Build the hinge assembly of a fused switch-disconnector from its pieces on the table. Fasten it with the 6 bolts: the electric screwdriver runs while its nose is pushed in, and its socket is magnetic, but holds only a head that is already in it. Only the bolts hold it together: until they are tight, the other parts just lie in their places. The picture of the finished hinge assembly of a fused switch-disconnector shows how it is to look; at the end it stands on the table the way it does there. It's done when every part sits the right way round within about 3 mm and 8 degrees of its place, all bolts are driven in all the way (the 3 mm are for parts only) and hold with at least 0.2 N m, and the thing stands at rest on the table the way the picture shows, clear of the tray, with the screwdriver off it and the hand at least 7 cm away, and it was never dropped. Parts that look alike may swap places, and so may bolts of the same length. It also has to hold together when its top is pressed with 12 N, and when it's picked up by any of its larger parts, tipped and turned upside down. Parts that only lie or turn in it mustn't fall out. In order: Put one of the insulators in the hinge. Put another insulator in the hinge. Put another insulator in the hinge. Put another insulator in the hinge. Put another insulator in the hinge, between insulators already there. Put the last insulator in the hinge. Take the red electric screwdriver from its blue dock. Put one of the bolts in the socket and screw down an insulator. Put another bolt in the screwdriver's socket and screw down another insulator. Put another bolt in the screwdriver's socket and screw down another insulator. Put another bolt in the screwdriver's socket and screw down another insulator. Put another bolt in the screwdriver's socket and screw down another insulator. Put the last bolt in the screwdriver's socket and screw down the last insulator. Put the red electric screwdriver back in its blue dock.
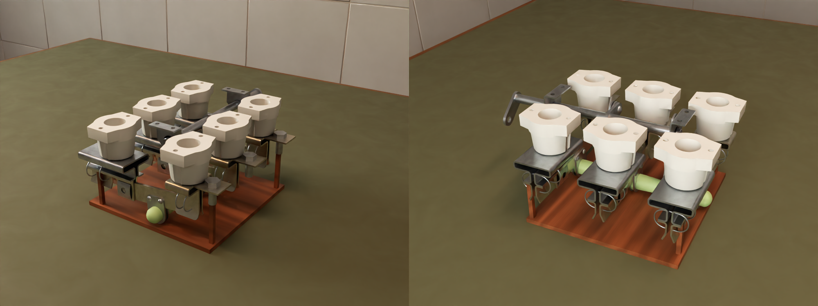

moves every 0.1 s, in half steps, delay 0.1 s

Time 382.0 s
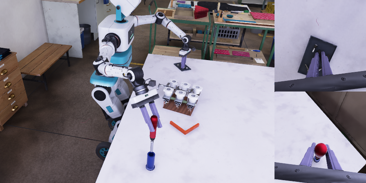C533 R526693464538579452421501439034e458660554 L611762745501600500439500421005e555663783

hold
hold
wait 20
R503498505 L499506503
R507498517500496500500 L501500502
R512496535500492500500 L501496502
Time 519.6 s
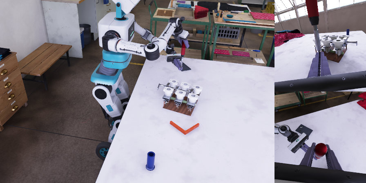C533 R596681679544579543569501428034e528655592 L592727674522516404403499478004e528704795

L501496502
L499496503
L497496499
L496496497
L498496496
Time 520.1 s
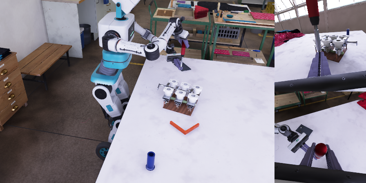C533 R596681679544579543569501428034e527655592 L592727675522516404403499477004e528704795

L501496497
L501494497
L500492500
R498502501500500500500
L500490500
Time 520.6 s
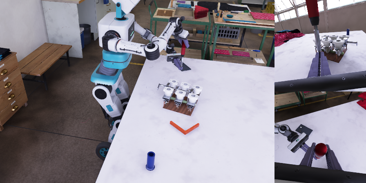C533 R596681679544579543569500428034e528655592 L592727674522516404403500477004e528703795

R500504500 L500490500497500499500
hold
hold
hold
L500498500
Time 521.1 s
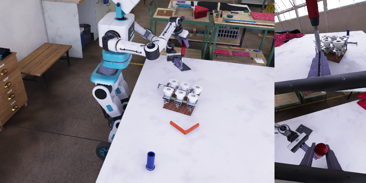C533 R596681679544579543569500428034e528654592 L592726675522516404403500477004e528703795

L500500500
hold
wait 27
L500492500497500499500
L500486500
hold
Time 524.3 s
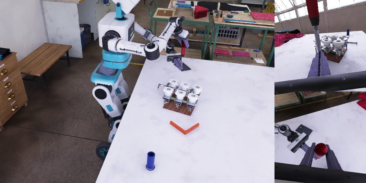C533 R596681679544579543569500428034e528655592 L592726675522515404403499477004e528703795

L500494500497500499500
hold
hold
L499500498
L499502498
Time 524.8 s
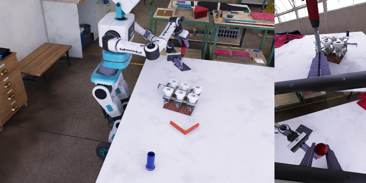C533 R596681679544579543569500428034e528655592 L592725674522514403403500478003e528704795

L500502500
hold
hold
hold
hold
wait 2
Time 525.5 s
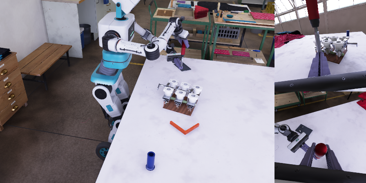C533 R596681679544579543569500428034e528655592 L592726674522514403403500478003e528704795

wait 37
L500500500500500500516
hold
hold
hold
hold
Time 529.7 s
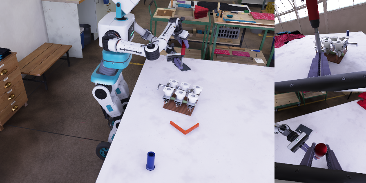C533 R596682679543579542569501428034e528655592 L593725674522514403403500478019e528704795

hold
R500494500 L499500503
R500488500 L497500508
R499480498 L495498516
R495472496 L493494529
R492468484 L494494540501500502500
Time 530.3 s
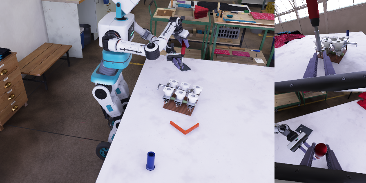C533 R596679678544579543569501428034e528653592 L592725677522514403403500478019e526703797

R483474464 L495502550506498506500
R475482443500498500500 L501508558513496511503
R466494423500496500500 L509520565519494519500
R460504411 L519528569526490527497
R457508405501496502500e433516429 L523534574531486533500
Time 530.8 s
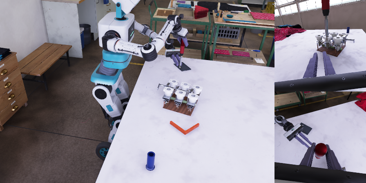C533 R590675664543579543570500429034e518655579 L592728693524527407404491473022e524691808

R457508405 L527536581537484535491e519424524
R456508403500496500500e425514440 L529540584537480535500
R456508403 L529542584537478535500e515456510
R456502403500498500500e417506451 L529536584536476531500
R456508403499496503500 L525540586536474531500e515474499
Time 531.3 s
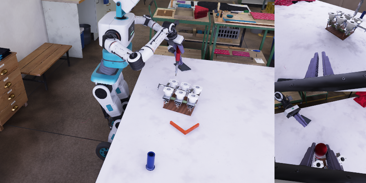C533 R578677638542579545572501431034e497660562 L600738715524563426417474451013e528674811

R458504403e416500465 L527534585537472528500
R458510407498496501500 L527538585537470528503e521488489
R462504419e425496478 L529530584537468523500
R467506434 L524534589539466522500e526496482
R479500452500498500500e459492490 L526526588538466521500
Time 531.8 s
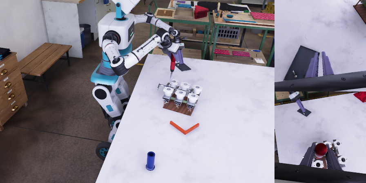C533 R567679613541579546574501433034e477661555 L607747739521589459441478422015e534669808

R488504473 L522532585537468519495
R496496488 L526522575533470512500
L517522561528476510500
L511514542519484506505
L506508524511490503500
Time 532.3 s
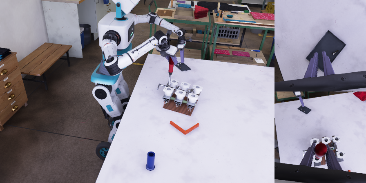C533 R564680608540579546575501434034e473660555 L613754759514599492467497406011e541669802

L503504510
hold
L499500498502500499500
L499500498
hold
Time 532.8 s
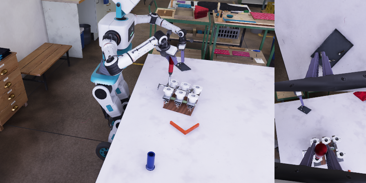C533 R564680608540579546575501434034e473660555 L613755761514599497470501405011e542669801

hold
hold
hold
hold
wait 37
R500508500
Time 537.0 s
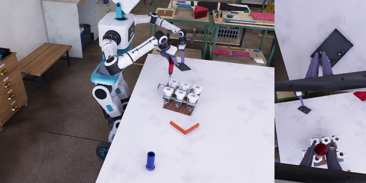C533 R564680608540579546575501434034e473660555 L613755761514599497470501405011e542669801

R500520500
R500534500
R499540498
R499534498
R500522500
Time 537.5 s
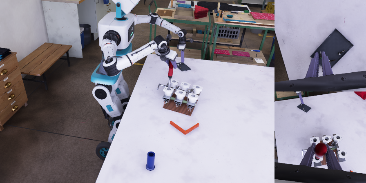C533 R564688608540579547575501434034e470662554 L613755761514599497470501405011e542669801

R500512500
R500508500
hold
R500502500
R498500501
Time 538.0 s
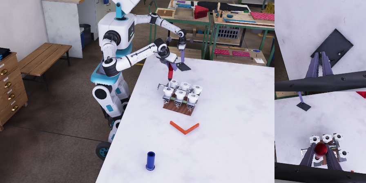C533 R565691608540579546575501434034e470662554 L613755761514599497470501405011e542669801

R496500502
R497500499
R500498496
hold
R502498499
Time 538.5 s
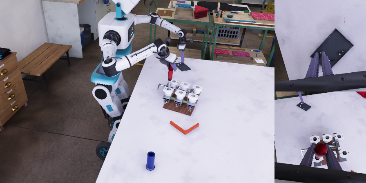C533 R564691608540579547575501434034e469662554 L613755761514599497470501405011e542669801

R501500502
R499500503
R498500501
hold
hold
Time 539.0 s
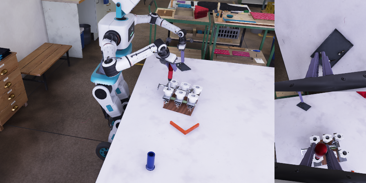C533 R564692608540579546575501434034e469663554 L613755761514599497470501405011e542669801

R500500500
hold
hold
hold
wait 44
R500502500
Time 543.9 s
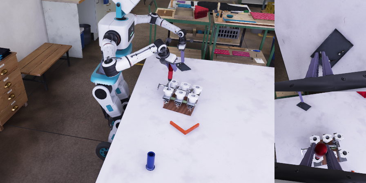C533 R564692608540579546575501434034e469663554 L613755761514599497470501405011e542669801

R500508500
R500512500
R500514500
R500514500
R500512500
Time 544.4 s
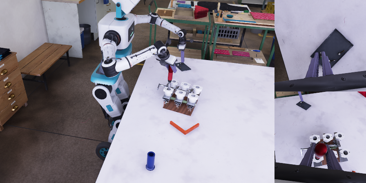C533 R565695608540579547575501434034e469663554 L613755761514599497470501405011e542669801

R500510500
R500514500
R500516500
R500516500
R500514500 L501506497498502501500
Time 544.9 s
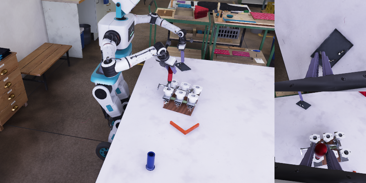C533 R564696608540579546575501434034e468663554 L613755761514599497470501405011e542669801

R500514500 L501516497
R500516500 L501522497
L501524497500502500500
L502522499
L502518499
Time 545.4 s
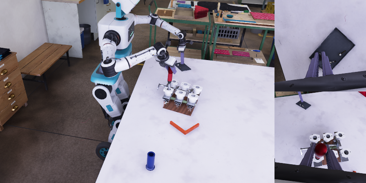C533 R564696608540579547575501434034e468663554 L613760761514599496468500405011e542671800

R500516500 L502510499
hold
hold
L502504499500500500489
hold
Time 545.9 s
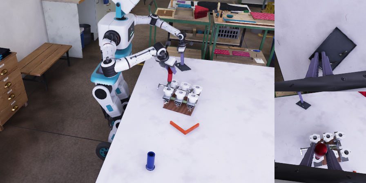C533 R564697608540579547575501434034e468663554 L613761761514599496468500405011e542672799

R502516499
L500504500
R500514500500500500500
R500514500
hold
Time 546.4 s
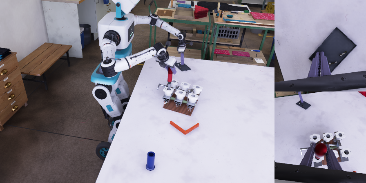C533 R564697608541579547575501434034e468663554 L613761761514599496468500405004e542672799

hold
R503514501
hold
R500514500
R500516500
